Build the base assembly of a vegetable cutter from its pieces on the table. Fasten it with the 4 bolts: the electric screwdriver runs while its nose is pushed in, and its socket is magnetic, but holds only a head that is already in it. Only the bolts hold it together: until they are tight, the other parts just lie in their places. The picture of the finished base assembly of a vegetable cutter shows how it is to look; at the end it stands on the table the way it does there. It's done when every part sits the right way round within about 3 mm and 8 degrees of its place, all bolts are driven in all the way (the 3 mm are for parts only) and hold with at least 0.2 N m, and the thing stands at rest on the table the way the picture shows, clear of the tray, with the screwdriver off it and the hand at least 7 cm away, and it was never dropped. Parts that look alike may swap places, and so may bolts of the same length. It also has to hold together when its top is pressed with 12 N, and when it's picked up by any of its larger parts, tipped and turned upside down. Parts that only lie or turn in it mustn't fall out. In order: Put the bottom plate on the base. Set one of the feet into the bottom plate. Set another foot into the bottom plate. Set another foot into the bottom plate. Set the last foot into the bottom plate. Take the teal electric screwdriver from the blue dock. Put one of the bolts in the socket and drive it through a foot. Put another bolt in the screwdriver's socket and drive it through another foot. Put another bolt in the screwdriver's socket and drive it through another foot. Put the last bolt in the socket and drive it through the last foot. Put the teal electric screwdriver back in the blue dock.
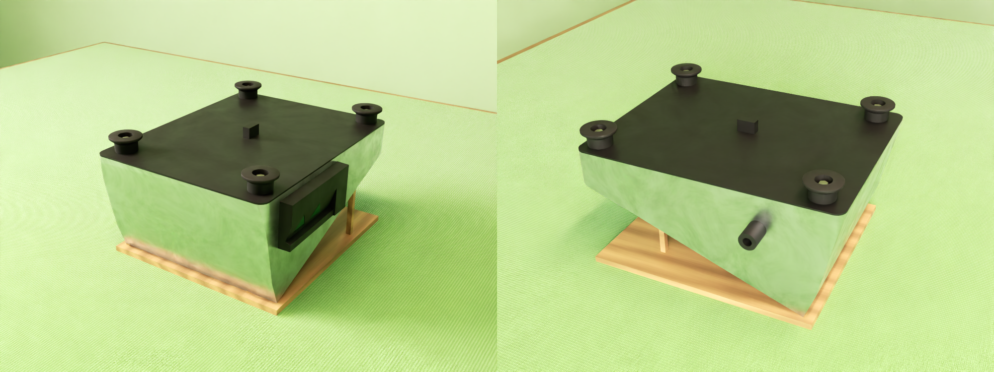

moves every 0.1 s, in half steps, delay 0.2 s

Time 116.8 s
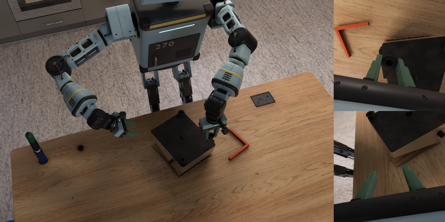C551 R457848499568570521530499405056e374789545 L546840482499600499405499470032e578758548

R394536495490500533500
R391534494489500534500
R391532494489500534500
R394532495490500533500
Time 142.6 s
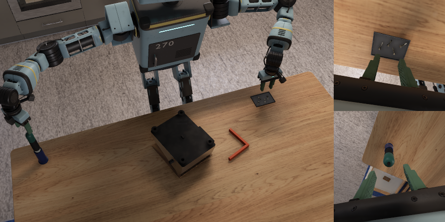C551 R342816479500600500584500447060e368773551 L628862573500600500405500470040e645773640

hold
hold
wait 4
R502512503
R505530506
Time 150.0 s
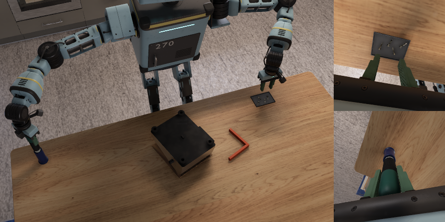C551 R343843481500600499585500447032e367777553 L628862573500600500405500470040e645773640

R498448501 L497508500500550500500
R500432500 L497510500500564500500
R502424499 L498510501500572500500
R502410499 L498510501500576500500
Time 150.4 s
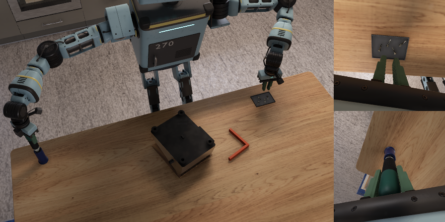C551 R343838481500600500585500447032e367775554 L627863572500600500400500490014e645773640

R507400502 L497510500500576500500
R525404506 L496510501500574500500
R550420509 L496510501500574500500
R578450515 L496510501500574500500
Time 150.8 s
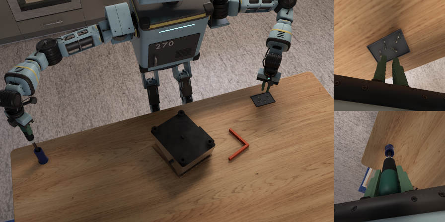C551 R343819481500600499584500447032e367772554 L626865573501600500411501545014e645774638

R597474520 L497510500500574500500
R605486524 L497510500500576500500
R607488522 L497510500500576500500
R607488520 L497510500501574502500
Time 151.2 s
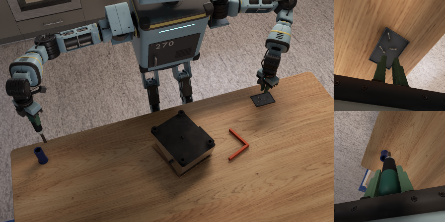C551 R359807483499600499585500447032e364768559 L625867573501600500448500586014e645774637

R607486520 L497510500501574502500
R607486520 L498510501500574500500
R607486522 L498510501500574500500
R607486522 L497510500500572500500
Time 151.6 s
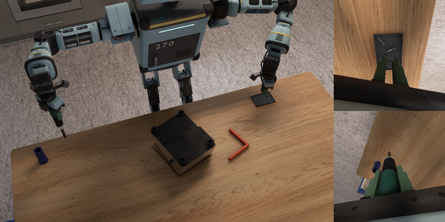C551 R382805488499600499584500447032e364766561 L625869573500600500503500600014e645775636

R607486520 L497508500500566500500
R607488520e524528450 L497506500500552500500
R606488521 L497504500500536500500
R606486521 L498504501500524500500
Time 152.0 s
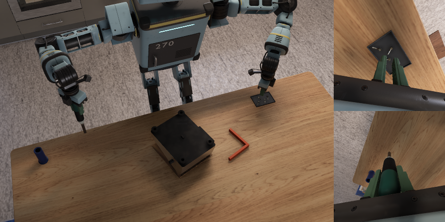C551 R405802492499600499584500446032e366771555 L624871573500600500553500584014e645776635

R607486522e545520434 L500504500500514500500
R607484522e546500438 L500502500500506500500
R604484522e550486440
R604486522e552476441 L501498502
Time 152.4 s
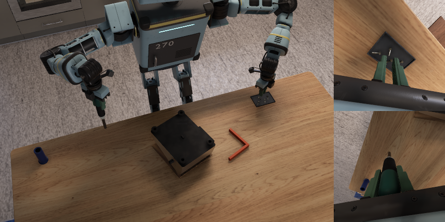C551 R428799497500600499584500446032e374776541 L624872573500600500570499572014e645776634

R606490521e556470442 Le500498500
R606486521e562460446
R606482521e566448451 L500498497
R604488522e571446454
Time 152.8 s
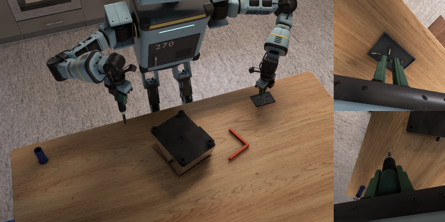C551 R451797501500600500584500446032e386772528 L624872573500600501570499571014e645776634

R606484521e576438460
R605482519e584444464
R605486519
R605486519
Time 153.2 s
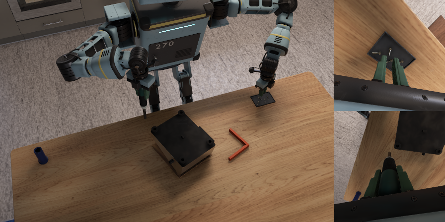C551 R477793506500600500584500446032e406757516 L624872573500600500570500571014e645775634

R605482519
R605484519e600474482
R605486519
R603486520
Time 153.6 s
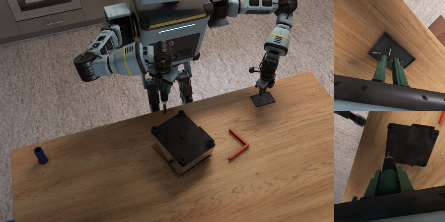C551 R497790510500600500584500446032e422754511 L624872573500600500570499571014e645775634

R604482522
R604488522
R599488519
R581488515
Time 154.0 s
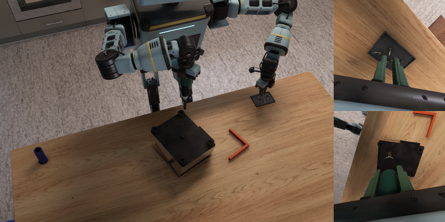C551 R523787515500600500584500446032e451749510 L624872573500600500570500571014e645776635

R561490513e559486520
R545492508
R531494504
R514500502
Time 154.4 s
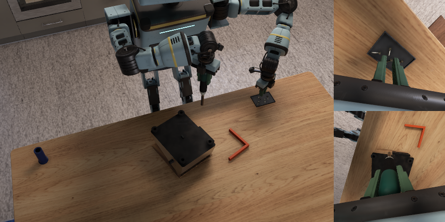C551 R539786518500600500584500446032e463747513 L624872573500600500570500571014e645776634

hold
hold
hold
hold
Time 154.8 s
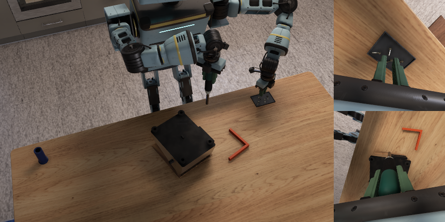C551 R543785518500600500585500447032e467746514 L624872573500600500570500571014e645776634

hold
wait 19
L500500500500500500495
L500504500
L500510500
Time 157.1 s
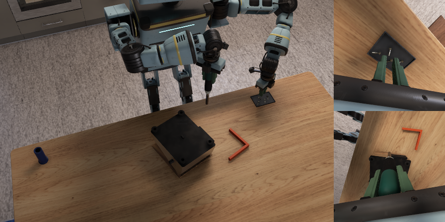C551 R543785518500600500585499447032e467746514 L624872573500600500570500571014e645776634

L500512500
L500510500
L498510501
L500510503
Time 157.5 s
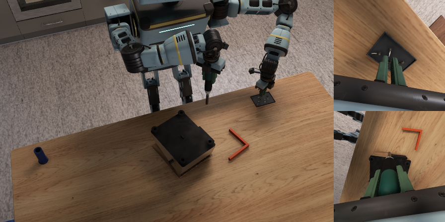C551 R543785518500600500585499447032e467746514 L624874573500600500570499571008e645776633

L501510502500498500500
L500512500
L500512500
L500510500
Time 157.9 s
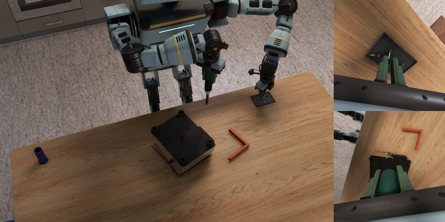C551 R543785518500600500585499447032e467746514 L624876573500600500570500572008e645776632

L500510500
L500510500
L502510499
L502510499498498501500
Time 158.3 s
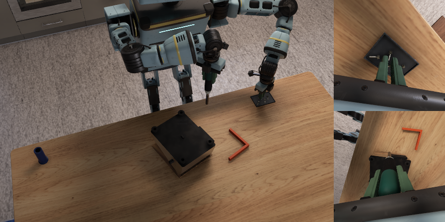C551 R543785518500600500585499447032e467746514 L624879573500600500570499572008e645777631

L500510500
L498510501
L500510500
L500510500
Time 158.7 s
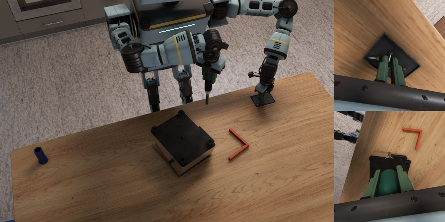C551 R543785518500600500585499447032e467746514 L624881573500600500569500572008e645778629

L500506500
L500504500
L500504500
hold
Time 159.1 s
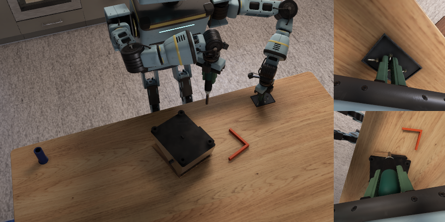C551 R543785518500600500585499447032e467746514 L624883573500600500569500572008e645778629

L500502500
L500502500
L500504500
L500500500
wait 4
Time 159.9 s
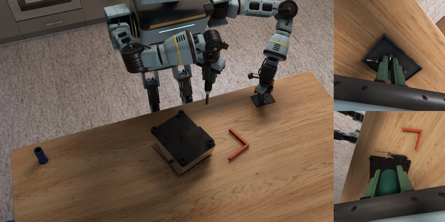C551 R543785518500600500584499447032e467746514 L624883573500600500569500572008e645779628

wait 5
L500500500500500500492
hold
hold
hold
hold
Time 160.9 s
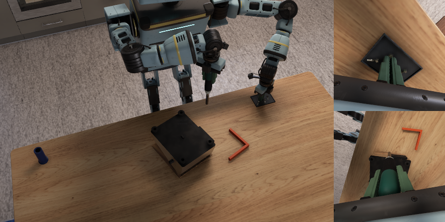C551 R543785518500600500585499447032e467746514 L624883573500600500569500572003e645779628

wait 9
L500496500
L496476498
L488456494498496504500
L464450477495486517500
L438452460494478531500
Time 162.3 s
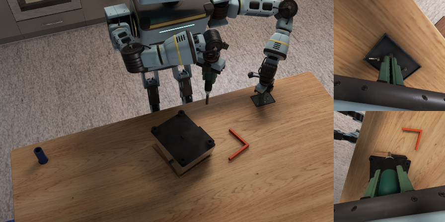C551 R543785518500600500585500447032e467746514 L623878572499600499568502573003e645777631

L419456449493472539500
L411458446494468543500
L408460442496468547500
L410460441497470548500
